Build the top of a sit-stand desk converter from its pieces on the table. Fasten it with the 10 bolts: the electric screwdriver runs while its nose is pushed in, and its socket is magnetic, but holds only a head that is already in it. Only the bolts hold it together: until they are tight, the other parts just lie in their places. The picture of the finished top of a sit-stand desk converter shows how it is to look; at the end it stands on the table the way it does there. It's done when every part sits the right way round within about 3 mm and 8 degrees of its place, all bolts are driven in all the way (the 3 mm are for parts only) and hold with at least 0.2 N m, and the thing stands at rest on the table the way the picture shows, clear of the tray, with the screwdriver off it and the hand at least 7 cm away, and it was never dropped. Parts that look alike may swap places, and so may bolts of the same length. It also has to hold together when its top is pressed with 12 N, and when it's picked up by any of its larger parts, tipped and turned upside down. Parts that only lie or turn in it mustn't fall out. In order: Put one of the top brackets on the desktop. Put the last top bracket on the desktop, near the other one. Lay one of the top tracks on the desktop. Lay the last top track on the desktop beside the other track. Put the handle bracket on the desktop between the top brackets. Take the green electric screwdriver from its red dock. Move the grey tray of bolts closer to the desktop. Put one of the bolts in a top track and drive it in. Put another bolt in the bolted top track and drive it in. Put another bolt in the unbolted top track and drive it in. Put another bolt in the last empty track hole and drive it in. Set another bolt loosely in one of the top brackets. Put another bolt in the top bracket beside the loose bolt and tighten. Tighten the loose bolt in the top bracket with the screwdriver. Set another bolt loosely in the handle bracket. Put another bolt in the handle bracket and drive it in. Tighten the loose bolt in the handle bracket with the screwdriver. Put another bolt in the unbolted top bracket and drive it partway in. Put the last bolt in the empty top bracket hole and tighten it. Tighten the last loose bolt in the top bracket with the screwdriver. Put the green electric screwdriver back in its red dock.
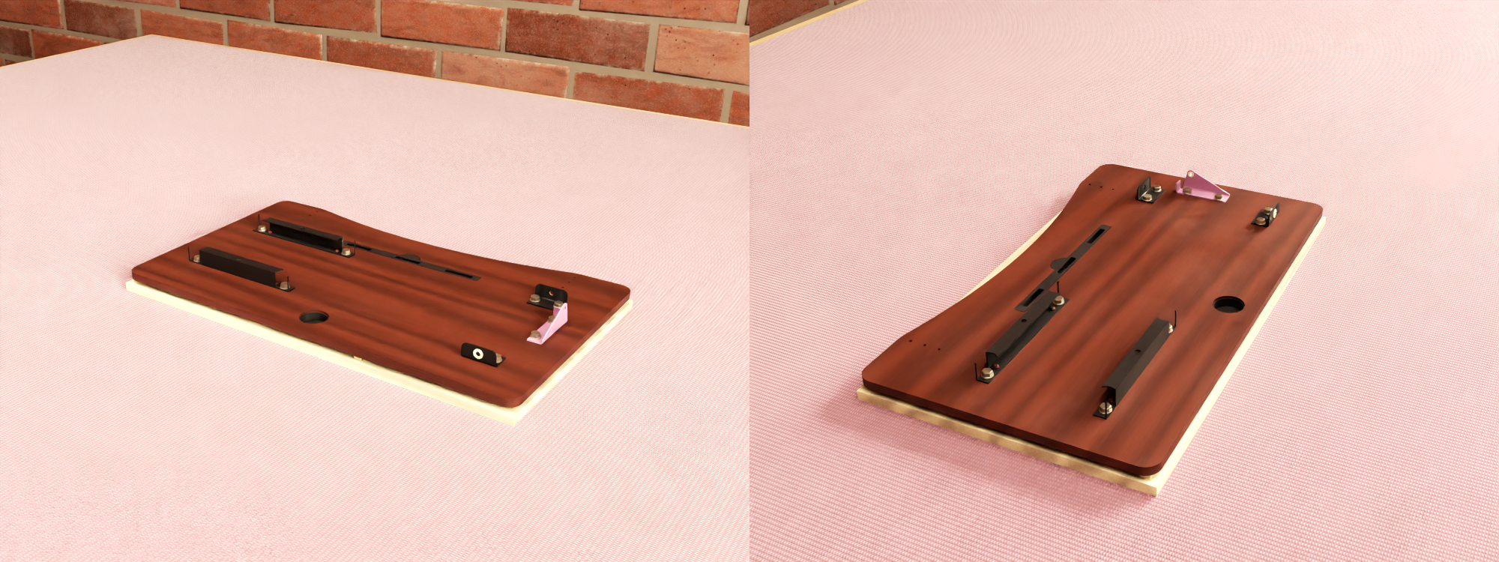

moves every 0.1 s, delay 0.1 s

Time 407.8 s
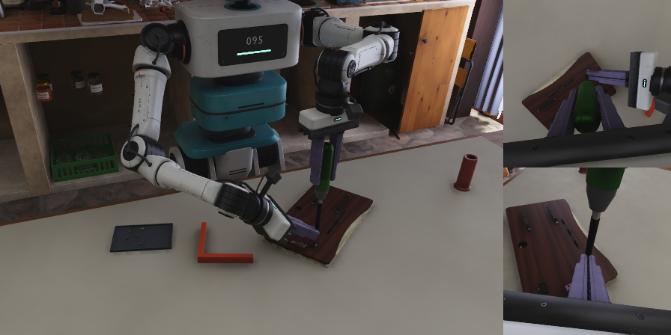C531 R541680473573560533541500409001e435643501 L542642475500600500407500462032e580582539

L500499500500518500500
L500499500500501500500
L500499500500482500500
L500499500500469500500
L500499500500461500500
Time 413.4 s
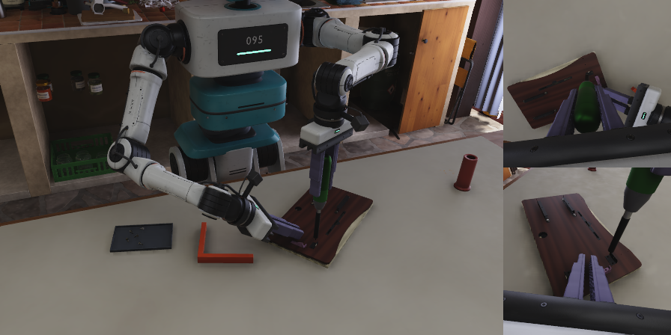C531 R532685482575558533541500409009e425648508 L542649475500600500428500430032e581585539

hold
hold
hold
hold
hold
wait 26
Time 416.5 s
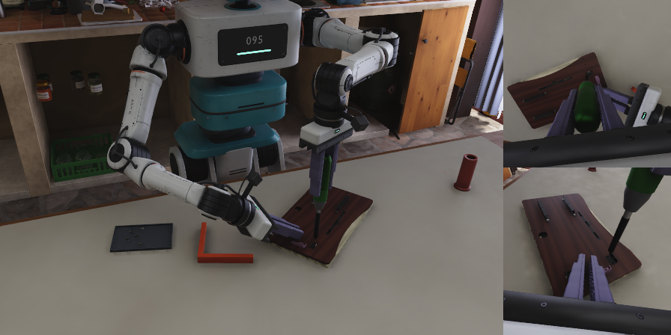C531 R532685482575558533541500409009e425648508 L542649475500600500428500430032e581585539

hold
hold
hold
hold
hold
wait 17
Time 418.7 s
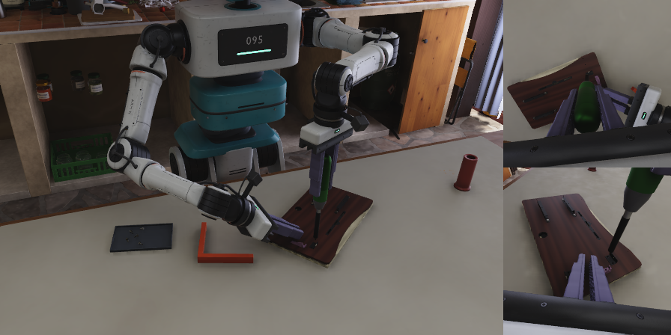C531 R532685482575558533541500409009e425648508 L542649475500600500428500430032e581585539

hold
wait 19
L500500500
L500501500
L500502500
L500502500
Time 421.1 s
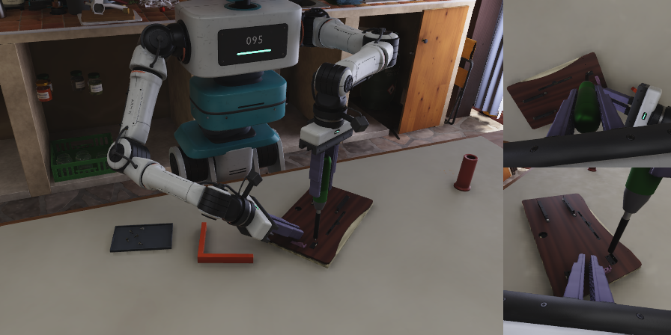C531 R532685482575558533541500409009e425648508 L542649475500600500428500430032e581585539

L500502500
L500501500
L500501500
L500501500
L500501500
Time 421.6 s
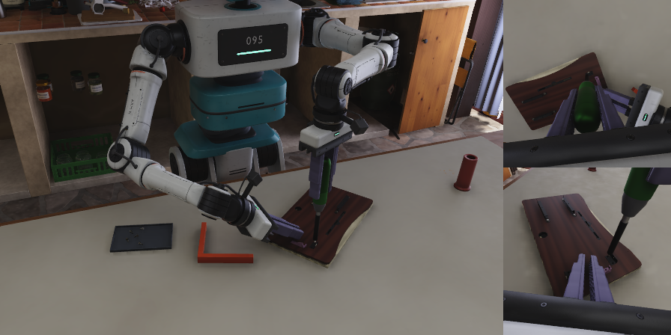C531 R532685482575558533541500409009e425648508 L542651475500600500428500430032e581586539

L500501500
L500501500
L500501500
L500501500
hold
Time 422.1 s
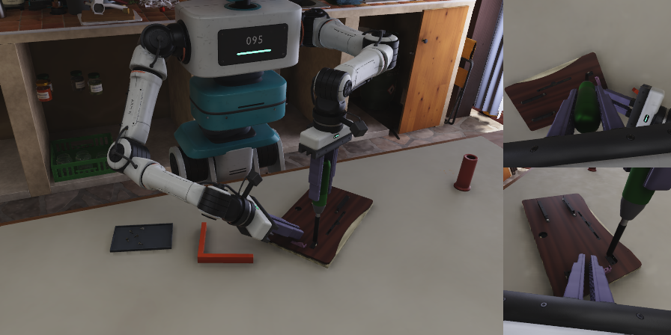C531 R532685482575558533541500409009e425648508 L541652475500600500428500430032e581587539

L500500500
hold
L501500500
hold
hold
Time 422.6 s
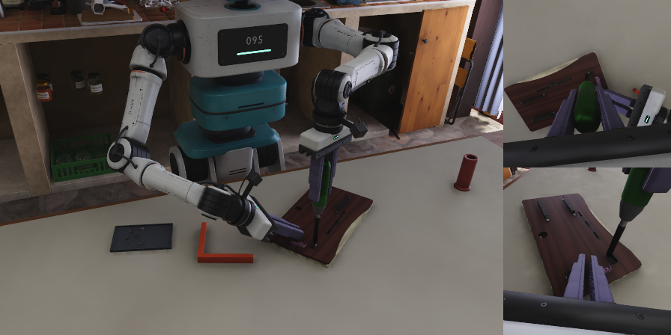C531 R532685482575558533541500409009e425648508 L542652475500600500428500430032e581587539

hold
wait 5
L500500499
L500501500
L500501500
L500502500
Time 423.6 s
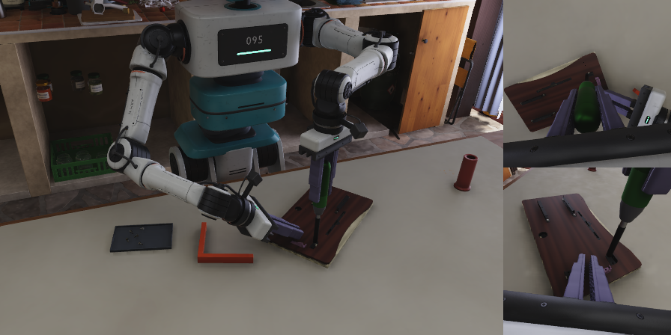C531 R532685482575558533541500409009e425648508 L542653475500600500428500430032e581587539

L500503500
hold
L500504500
hold
hold
